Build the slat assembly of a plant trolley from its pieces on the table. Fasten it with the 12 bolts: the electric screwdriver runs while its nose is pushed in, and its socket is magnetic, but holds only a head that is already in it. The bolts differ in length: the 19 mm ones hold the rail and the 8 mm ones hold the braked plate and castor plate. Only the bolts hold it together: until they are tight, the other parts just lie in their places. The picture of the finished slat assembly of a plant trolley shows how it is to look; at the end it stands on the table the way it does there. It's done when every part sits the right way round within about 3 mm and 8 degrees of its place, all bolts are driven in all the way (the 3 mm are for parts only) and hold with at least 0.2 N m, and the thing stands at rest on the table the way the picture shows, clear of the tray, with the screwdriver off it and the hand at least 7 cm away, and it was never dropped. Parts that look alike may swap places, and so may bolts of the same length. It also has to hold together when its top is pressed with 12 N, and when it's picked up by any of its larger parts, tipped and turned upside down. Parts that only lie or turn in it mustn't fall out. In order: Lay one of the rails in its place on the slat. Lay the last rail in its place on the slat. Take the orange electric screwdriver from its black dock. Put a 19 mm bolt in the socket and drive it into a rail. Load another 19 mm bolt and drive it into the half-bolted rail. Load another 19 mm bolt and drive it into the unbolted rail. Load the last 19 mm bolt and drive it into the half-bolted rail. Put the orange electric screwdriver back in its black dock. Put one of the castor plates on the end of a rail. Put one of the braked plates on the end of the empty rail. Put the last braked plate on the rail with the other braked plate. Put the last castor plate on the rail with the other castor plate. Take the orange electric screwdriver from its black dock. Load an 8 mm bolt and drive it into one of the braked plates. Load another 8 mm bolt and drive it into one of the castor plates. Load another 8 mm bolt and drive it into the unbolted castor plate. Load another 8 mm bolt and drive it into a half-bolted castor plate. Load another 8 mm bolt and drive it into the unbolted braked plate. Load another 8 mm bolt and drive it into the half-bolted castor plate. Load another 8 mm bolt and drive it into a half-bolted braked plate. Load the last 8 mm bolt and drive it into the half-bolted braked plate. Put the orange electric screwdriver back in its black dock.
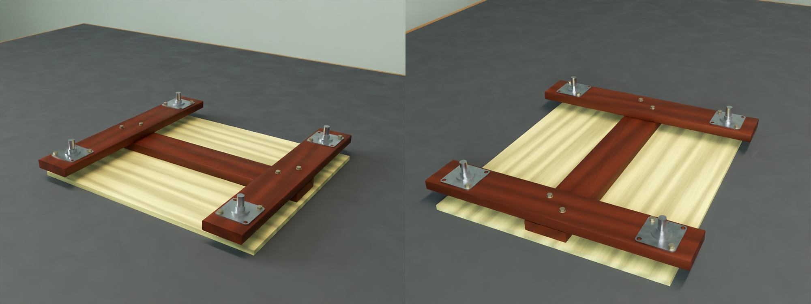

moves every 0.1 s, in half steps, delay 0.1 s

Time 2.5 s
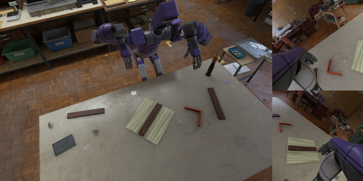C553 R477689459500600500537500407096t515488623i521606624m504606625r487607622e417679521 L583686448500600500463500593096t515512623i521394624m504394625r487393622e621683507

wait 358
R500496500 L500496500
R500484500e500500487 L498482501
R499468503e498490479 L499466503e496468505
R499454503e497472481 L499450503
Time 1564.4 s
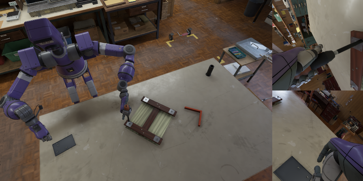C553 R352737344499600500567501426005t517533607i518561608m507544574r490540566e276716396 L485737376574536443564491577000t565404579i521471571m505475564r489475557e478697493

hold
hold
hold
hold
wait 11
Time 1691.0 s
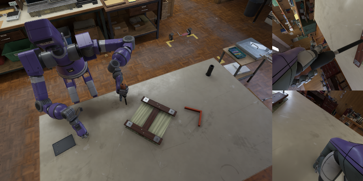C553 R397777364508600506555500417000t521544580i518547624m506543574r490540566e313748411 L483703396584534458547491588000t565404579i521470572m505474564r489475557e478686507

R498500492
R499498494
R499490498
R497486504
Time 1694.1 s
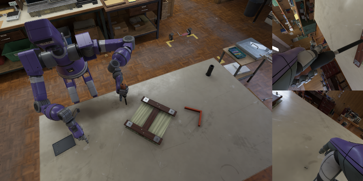C553 R395771358508600505554500416071t515488623i515603624m506543574r490540566e313745408 L483703396584534458547491588000t565404579i521470572m505474564r489475557e478686507

Rt500507502i500498501
Rt500513502i500492501
Rt500515500i499488501
Rt500512497i500488497
Rt500509492i500490492
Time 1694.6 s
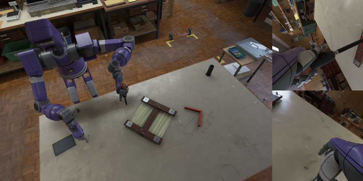C553 R395771358508600505554500416055t515500625i515595626m506543574r490540566e313745408 L483703396584534458547491588000t565404579i521470572m505474564r489475557e478686507

Rt500511485i500489485
Rt501510485i501489485
Rt501510489i501490490
Rt501511495i501490496
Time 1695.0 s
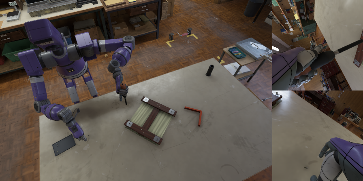C553 R395771358508600505554500416032t516514611i515579611m506543574r490540566e313745408 L483703396584534458547491588000t565404579i521470572m505474564r489475557e478686507

Rt501511499i501490500
Rt501510500i501488500
Ri501495500
Rt501504500i501495500
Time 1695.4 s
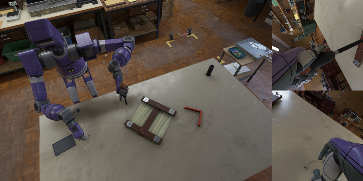C553 R395771358508600505554500416014t517526607i517566608m506543574r490540566e313745408 L483703396584534458547491588000t565404579i521470572m505474564r489475557e478686507

Rt500503500i500499500
Rt499496499i500496499m500500499r500500499
Rt500499498i501494497m500500497r500500497
Rt500503498i501492497
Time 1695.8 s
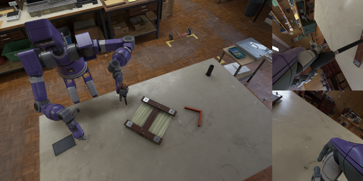C553 R395771358508600505554500416008t517530606i518562608m506543574r490540566e313745408 L483703396584534458547491588000t565404579i521470572m505474564r489475557e478686507

Rm500500497r500500497
Rt501504499m500500497r500500497
Rt500499502i499506503m500500502r500500503
Rt500500502i499506503m500499503
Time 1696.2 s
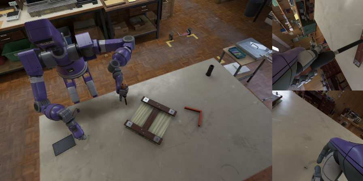C553 R395771358508600505554500416001t517533605i519555605m506543570r490540562e313745408 L483703396584534458547491588000t565404579i521470572m505474564r489475557e478686507

hold
Rm500500502
Rm500501501
hold
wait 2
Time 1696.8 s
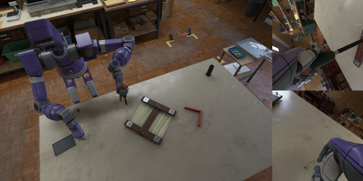C553 R395771358508600505554500416004t518533607i518561608m507543574r490540566e313745408 L483703396584534458547491588000t565404579i521470572m505474564r489475557e478686507

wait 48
R504504503
R507510505499498498500i500499500
R513520511501496497500t500501499i500498499
R517530516502496499500t500504498i500496498m500500499r500500498
R517532516500496500500t501506497i501494497m500500497r500500497
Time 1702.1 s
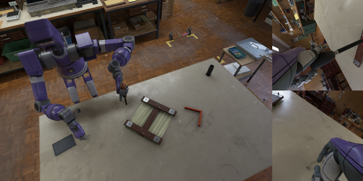C553 R396773359509599506555500416004t518533606i518560608m507543574r490540566e313746409 L483703396584534458547491588000t565404579i521470572m505474564r489475557e478686507

R514528513498496501500t501506497i501494497m500500497r500500497
R506522508t501505498m500500497r500500497
R504518503500498500500i500497499m500500497r500500497
R503514501t499496503i499504503m500500502r500500503
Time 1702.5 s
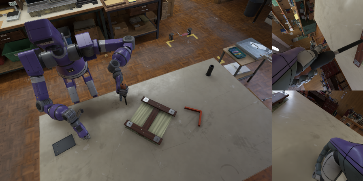C553 R399779362508600506557500418000t518540603i519554605m507543570r490540563e315747411 L483703396584534458547491588000t565404579i521470572m505474564r489475557e478686507

R502510499m500500505
R500506500
Rr500500502
hold
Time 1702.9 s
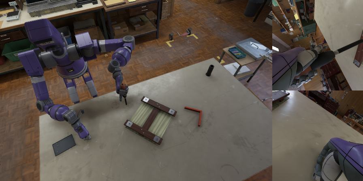C553 R399782362508600506557500418000t518537606i518557607m507543573r490540565e315748412 L483703396584534458547491588000t565404579i521470572m505474564r489475557e478686507

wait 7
R500502500
hold
hold
R500502500
hold
R497502499
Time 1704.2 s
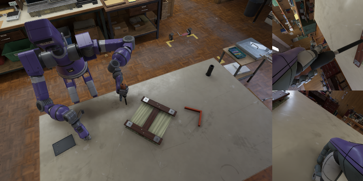C553 R399782362508600506557500418000t518536606i518558608m507543574r490540566e315748412 L483703396584534458547491588000t565404579i521470572m505474564r489475557e478686507

hold
R495502498
hold
Rt500500501i500501501
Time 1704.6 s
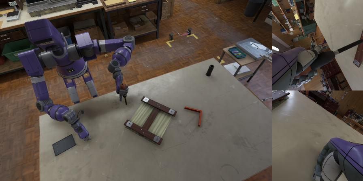C553 R399782361508600506557500418000t518536606i518558607m507543574r490540566e314748412 L483703396584534458547491588000t565404579i521470572m505474564r489475557e478686507

Rt500505501i501496501
hold
Rt500504500i500495500
Rt500504500i500495500
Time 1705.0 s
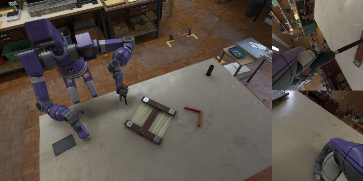C553 R399782361508600506557500418000t518539607i519555608m507543574r490540566e314748412 L483703396584534458547491588000t565404579i521470572m505474564r489475557e478686507

Rt500500499i500499499
Rt500502498i500497498m500500498r500500498
Ri501497497m500500497r500500497
Rt501503498m500500497
